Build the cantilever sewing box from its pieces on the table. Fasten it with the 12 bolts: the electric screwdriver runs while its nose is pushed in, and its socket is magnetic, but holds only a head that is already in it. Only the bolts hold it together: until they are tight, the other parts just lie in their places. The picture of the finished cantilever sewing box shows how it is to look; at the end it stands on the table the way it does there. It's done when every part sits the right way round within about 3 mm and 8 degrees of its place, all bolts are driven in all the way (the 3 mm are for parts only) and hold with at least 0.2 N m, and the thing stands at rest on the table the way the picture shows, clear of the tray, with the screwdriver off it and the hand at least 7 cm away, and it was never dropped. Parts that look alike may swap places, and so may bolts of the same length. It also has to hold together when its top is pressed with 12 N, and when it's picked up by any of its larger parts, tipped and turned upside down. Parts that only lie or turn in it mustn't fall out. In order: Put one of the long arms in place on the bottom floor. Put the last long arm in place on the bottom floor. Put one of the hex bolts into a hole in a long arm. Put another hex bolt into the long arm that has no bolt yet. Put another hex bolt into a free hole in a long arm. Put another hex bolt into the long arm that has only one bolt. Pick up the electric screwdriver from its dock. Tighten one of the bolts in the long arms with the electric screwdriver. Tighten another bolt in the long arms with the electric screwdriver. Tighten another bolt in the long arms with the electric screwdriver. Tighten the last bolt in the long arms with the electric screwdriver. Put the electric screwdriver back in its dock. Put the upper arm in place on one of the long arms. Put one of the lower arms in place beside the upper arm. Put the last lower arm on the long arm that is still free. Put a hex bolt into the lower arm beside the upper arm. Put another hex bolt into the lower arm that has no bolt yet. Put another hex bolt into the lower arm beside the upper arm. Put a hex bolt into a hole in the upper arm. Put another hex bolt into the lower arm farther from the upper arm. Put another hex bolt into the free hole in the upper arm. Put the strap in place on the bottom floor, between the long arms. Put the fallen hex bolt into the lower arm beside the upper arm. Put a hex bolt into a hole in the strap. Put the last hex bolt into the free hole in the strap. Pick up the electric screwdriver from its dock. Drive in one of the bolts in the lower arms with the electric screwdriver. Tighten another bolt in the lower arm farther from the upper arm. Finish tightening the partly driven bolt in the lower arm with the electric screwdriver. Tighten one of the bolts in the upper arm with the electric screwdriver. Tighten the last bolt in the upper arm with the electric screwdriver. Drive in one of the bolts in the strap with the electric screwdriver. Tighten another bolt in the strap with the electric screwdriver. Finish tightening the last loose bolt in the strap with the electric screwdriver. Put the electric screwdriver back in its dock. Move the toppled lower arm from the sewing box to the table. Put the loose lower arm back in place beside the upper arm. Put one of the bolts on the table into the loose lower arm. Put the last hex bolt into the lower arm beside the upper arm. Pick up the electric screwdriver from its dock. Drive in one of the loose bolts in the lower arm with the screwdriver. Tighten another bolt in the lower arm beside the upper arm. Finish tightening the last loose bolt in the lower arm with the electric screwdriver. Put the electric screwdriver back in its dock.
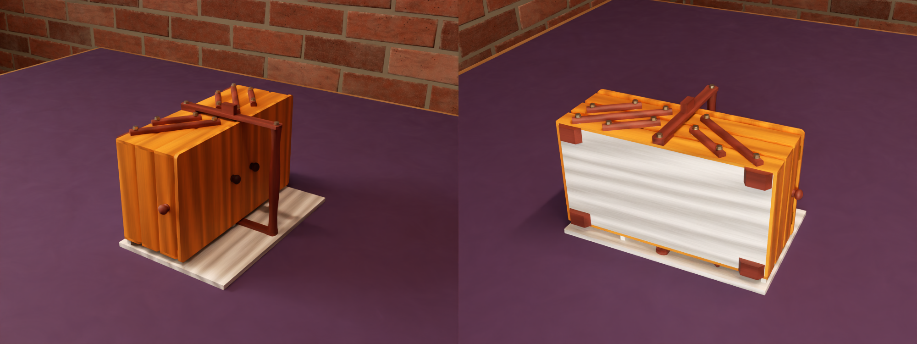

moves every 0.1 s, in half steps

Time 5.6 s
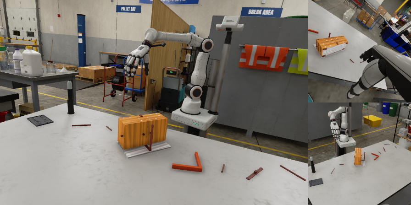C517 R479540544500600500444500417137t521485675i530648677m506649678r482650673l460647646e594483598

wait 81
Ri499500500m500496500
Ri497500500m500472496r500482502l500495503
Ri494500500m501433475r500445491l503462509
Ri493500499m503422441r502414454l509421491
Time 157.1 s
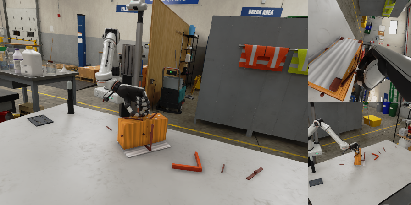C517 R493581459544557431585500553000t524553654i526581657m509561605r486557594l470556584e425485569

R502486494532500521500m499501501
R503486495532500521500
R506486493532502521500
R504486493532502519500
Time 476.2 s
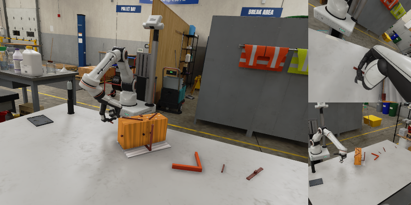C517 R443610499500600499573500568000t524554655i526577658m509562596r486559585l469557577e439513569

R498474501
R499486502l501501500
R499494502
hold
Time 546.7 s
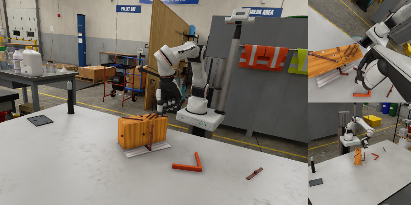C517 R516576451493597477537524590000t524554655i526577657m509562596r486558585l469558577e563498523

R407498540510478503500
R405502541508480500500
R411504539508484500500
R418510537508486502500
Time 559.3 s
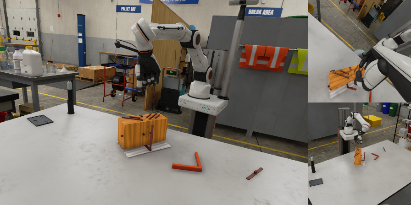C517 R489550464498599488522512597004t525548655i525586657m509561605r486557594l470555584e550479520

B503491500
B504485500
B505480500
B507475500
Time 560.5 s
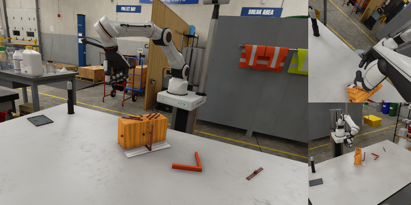C517 R446550477498599488522512597004t525548655i525586657m509561605r486557594l470555584e506479534

B517438500
B518435500
B519434500
B519432500
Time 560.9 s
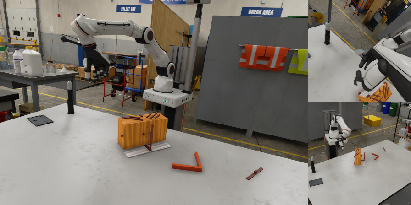C517 R418550486498599488522513597004t525548655i525586657m509561605r486557594l470555584e478479543

B519431500
B520430500
B520429500
B520430500
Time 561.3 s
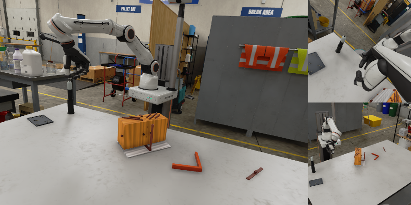C517 R387550496498599488522512597004t525548655i525586657m509561605r486557594l470555584e448479553

B519431501
B519433501
B519434500
B519435500
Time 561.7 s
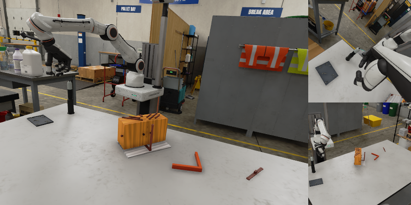C517 R361550505498599488522513597004t525548655i525586657m509561605r486557594l470555584e418479563

B517438500
B516440500
B516443500
B515448500
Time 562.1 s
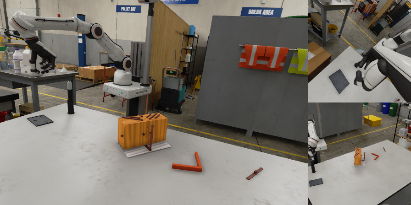C517 R331550514498599488522513597004t525548655i525586657m509561605r486557594l470555584e392479571

B514451500
B513456500
B511460500
B510464500
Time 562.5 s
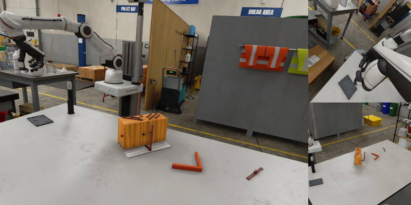C517 R311550520498599488522512597004t525548655i525586657m509561605r486557594l470555584e372479577

B508470500
B507475500
B506480501
B504485501
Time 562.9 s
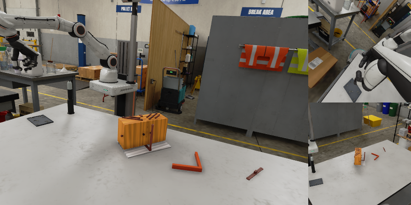C517 R300550524498599487522513597004t525548655i525586657m509561605r486557594l470555584e361479581

B502491500
hold
hold
hold
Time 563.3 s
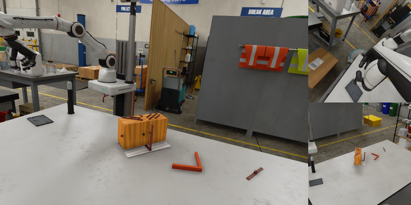C517 R298550525498599488522513597004t525548655i525586657m509561605r486557594l470555584e358479582

hold
hold
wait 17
R504500501498504499500t500504500i501495500
R509504496496518499500t500502499i501497499m500501500r500500499
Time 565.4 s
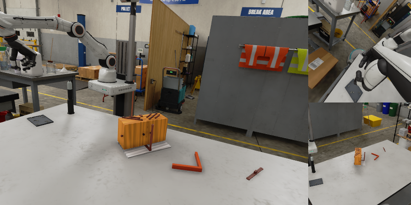C517 R298550525498599487523513596003t525549655i525585657m509561605r486557594l470555584e359479582

R514512493492530498500t500504498i501496498m500500496r500500496l501501497
R517524490491534496500t500504498i500497498m500500495l501501496
R519530490491536496500m500500495r500500496
R519534490493536496500m500500495r500500496l500501497
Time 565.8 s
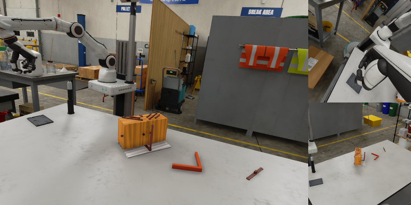C517 R301554522497598483543517588000t525553653i526580655m509561601r486557590l470556581e357480583

R517532490495536497500i500499500m500500496r500500496l500501497
R517530492495536495500t500501500i500499500m500500496r500501496l500501497
R517530492495536495500t500498502i500501502m500500504r500500503l500499503
R517530492495536495500
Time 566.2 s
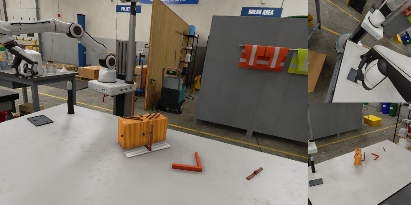C517 R305563519493598481569518570000t525555653i526579655m509562596r486558586l470557578e355480583

R517528490495536495500l500499503
R517528490497538495500m499500503r500500503l500500502
R515526491497536495500m499500503r500500503l500500503
R515530491497536495500m500500503r500500503
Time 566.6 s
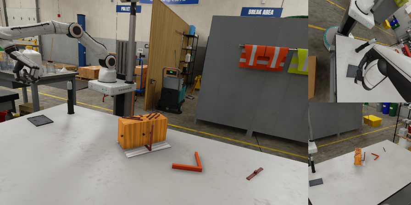C517 R309570516491598482587517547000t525553655i526580657m509561602r486557592l469556583e354480584

R515528491499536496500m500501503
R515528491499536496500r500500501l501499501
R515526489499536496500
R513526489499536496500m500500501
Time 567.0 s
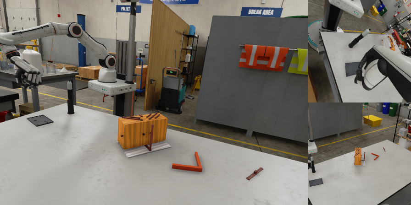C517 R312576514489598485597514521000t525553655i526580657m509562605r486557594l470555585e353480585

R511526490500536494500
R511526490502536494500
R511526490502536494500
R513528491502536494500
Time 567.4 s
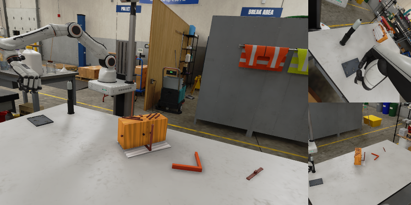C517 R314582511490599489599510496000t525553655i526580657m509562605r486557594l470555585e352480586

R513528491502536494500
R515528489502536494500
R513526489502536494500
R511526488502536494500
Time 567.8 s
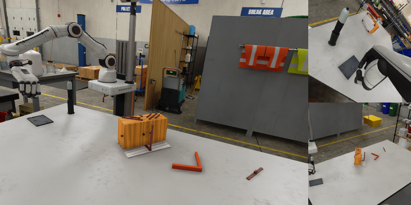C517 R317589509492600495595506468000t525553655i526580657m509562605r486557594l470555585e352480587

R511526488504536493500
R511526490504536493500
R509526488504536493500
R509528490504534493500
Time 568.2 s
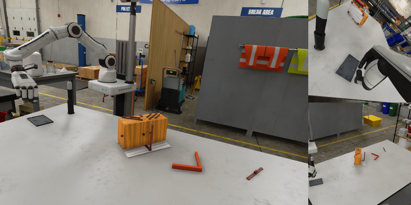C517 R319596506498600501580502441000t525553655i526580657m509562605r486557594l470555585e352480586

R511530490502534492500
R513530491502534492500
R511528490504536491500
R511530488504536491500
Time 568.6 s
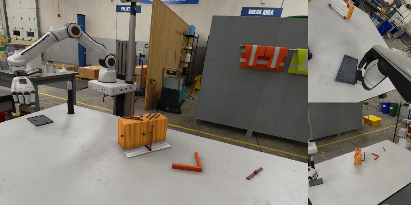C517 R322603503506600505561500421000t525553655i526580657m509562605r486557594l470555585e351481586

R511534488504534491500
R511534488504534491500
R509534488505534489500
R509536488505534489500
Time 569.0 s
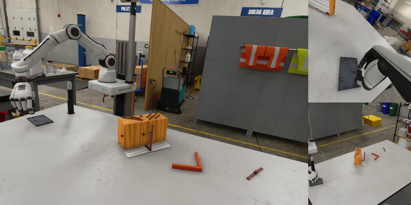C517 R324610501514599507541500409000t525553655i526580657m509562605r486557594l470555585e351484584

R511538490504532491500
R510534494503524495500
R506528500501514496500
R502512501501506498500
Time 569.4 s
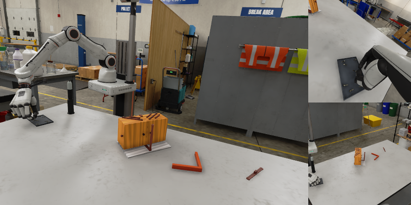C517 R326618499523597507521502402000t525553655i526580657m509562605r486557594l470555585e350487582

hold
hold
hold
hold
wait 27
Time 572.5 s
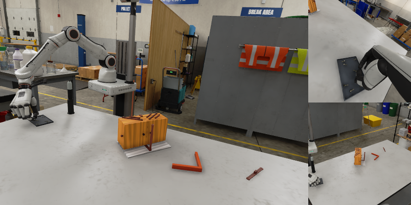C517 R326619498523597507520502402000t525553655i526580657m509562605r486557594l470555585e350487582

R497498503
R488500505498502499500
R479500509
R477500510500502500500
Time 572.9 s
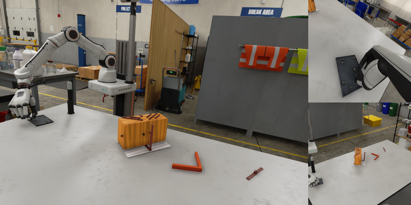C517 R323619500524597506519501402000t525553655i526580657m509562605r486557594l470555585e349487583

R482498508
hold
R499500504
hold
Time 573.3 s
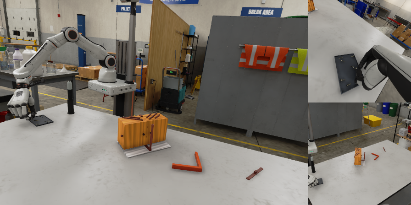C517 R321619500524597506518502402000t525553655i526580657m509562605r486557594l470555585e348488583

hold
hold
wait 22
R506498502498502501500
R520498501492502500500
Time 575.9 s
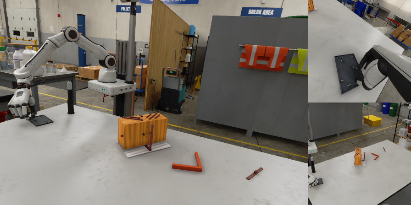C517 R322619500523597504518500402000t525553655i526580657m509562605r486557594l470555585e348487584

R532500502488504499500
R532508504486504496500
R524512504488504497500
R512512503
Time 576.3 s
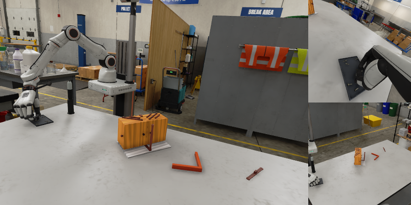C517 R328621500525597496515492401000t525553655i526580657m509562605r486557594l470555585e349485584

R504508501
hold
hold
Rt499500500
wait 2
Rt499504500i500495500
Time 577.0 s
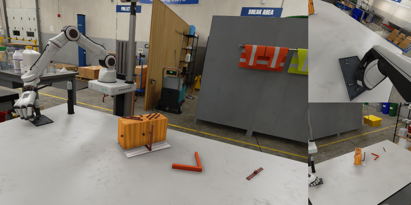C517 R328622500525597496515492401000t525553654i526580657m509562605r486557594l470555585e349486584

Rt500504500
Rt500504500i500494499
Rt500499500i500499499
Rt500500499i500499499m500500498r500500498l500500498
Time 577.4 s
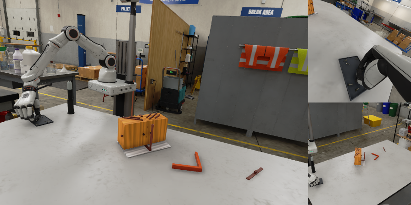C517 R328622500525597496515492401000t524555655i526577657m509562605r486557594l470555585e349486584

Rm500500497r500500497l500501497
R501498502i500498499m500500496
R501492502r500501498
R499488502l500500499
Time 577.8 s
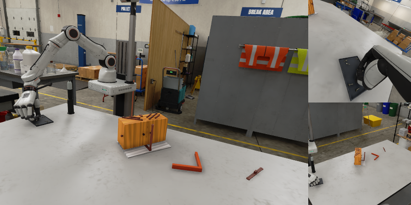C517 R328621500525597495515492401000t524555654i526576656m509562601r486558590l470556582e349486584

R499486502
R501488502r500500499
R502486501m500500499
R502488501
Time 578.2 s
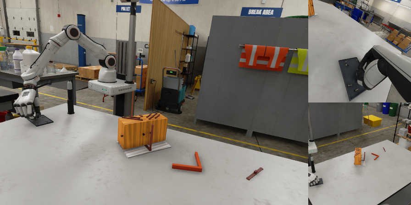C517 R328619500525597495515492401000t524555654i526576656m509562601r486558590l470556581e350484585

hold
hold
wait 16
R508492500498498499500
R519482497498494501500
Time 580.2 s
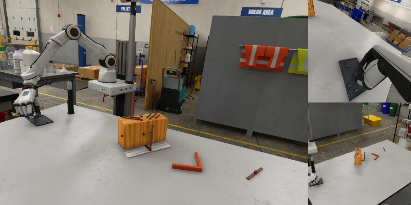C517 R329618500525597495515491402000t524555654i526576656m509562601r486558590l470556581e350483585

R535476493499488502500
R549474488501484502500
R562474483499480504500
R575470482497478503500
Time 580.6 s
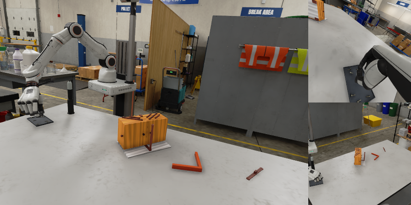C517 R339613497523597497527491404000t524555654i526576656m509562601r486558590l470556581e355480584

R586470481497476503500
R592468480497472505500
R594468479497472505500
R594466479497474503500
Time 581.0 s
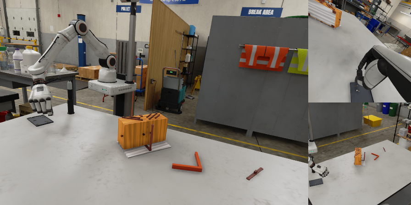C517 R356607493520598499543491410000t524555654i526576656m509562601r486558590l470556581e365474582

R596466481495474503500
R597466484493474502500
R599464484493476502500
R593464485493478504500
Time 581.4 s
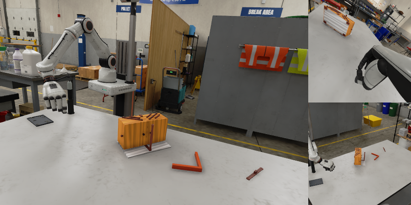C517 R377600489516599499561490421000t524555654i526576656m509562601r486558590l470556581e375470581

R593464485493478504500
R595464483493478504500
R595464483493478504500
R595464483491480504500
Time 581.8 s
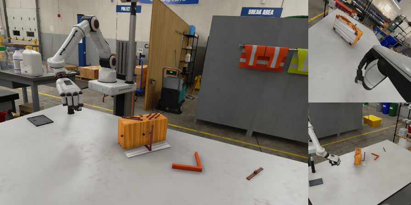C517 R401592484511599496575489435000t524555654i526576656m509562601r486558590l470556581e386466582

R595466483489480503500
R593468485489480503500
R592468487489480503500
R592468487489482503500
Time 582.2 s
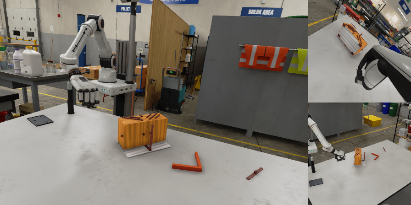C517 R419586480508599491583488446000t524555654i526576656m509562601r486558590l470556581e394464582

R593468485489482503500
R591470484488484505500
R595472485486482505500
R597474486486482505500
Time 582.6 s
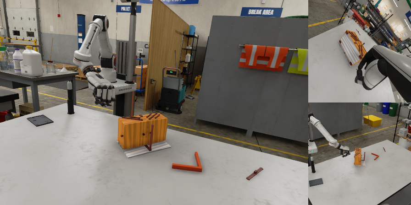C517 R442579476505598482591488461000t524555654i526576656m509562601r486558590l470556581e403464583

R596478488486482507500
R597482486484482506500
R598486488484482506500
R597490492484482506500
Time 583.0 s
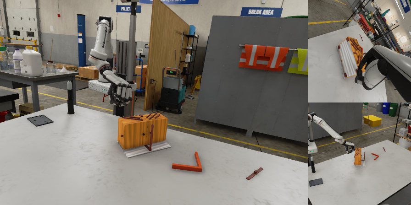C517 R464575472502596473596491475000t524555654i526576656m509562601r486558590l470556581e412466582

R599490494484482506500
R596494496482482506500
R594498497482482506500
R589500500484482506500
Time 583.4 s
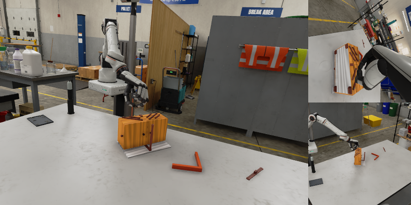C517 R486574470501592462599495490000t524555654i526576656m509562601r486558590l470556581e421469580

R576502503486484507500
R563506504486486505500
R548512504489490503500
R534516503493492502500
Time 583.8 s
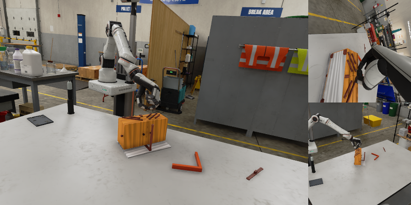C517 R500576470500589454600500500000t524555654i526576656m509562601r486558590l470556581e428472579

R520516503
R506516502498498499500
R499510502
R498504501
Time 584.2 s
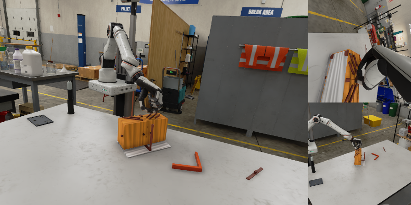C517 R503580470501588452600501503000t524555654i526576656m509562601r486558590l470556581e429474578

hold
hold
hold
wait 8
Ri500499500
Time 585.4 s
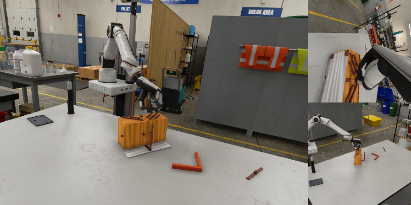C517 R503580470501588452600500503000t524555654i526576656m509562601r486558590l470556581e429474578

hold
hold
hold
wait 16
R501498502
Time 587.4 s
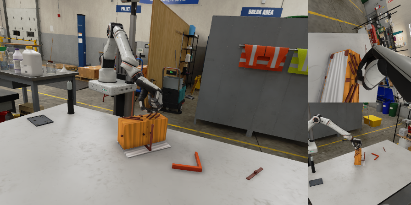C517 R503580470501588452600500503000t524555654i526576657m509562600r486558590l470556581e429474578

R511500499
R522500495
R527502492
R527502492
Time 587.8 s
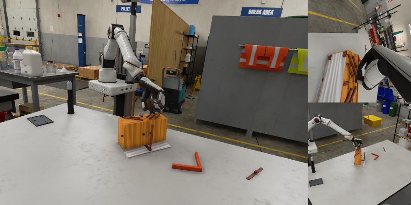C517 R507581468501588453600500503000t524555654i526576657m509562600r486558590l470556581e431477577

R522504495
R516502496
R509502498
R504502501
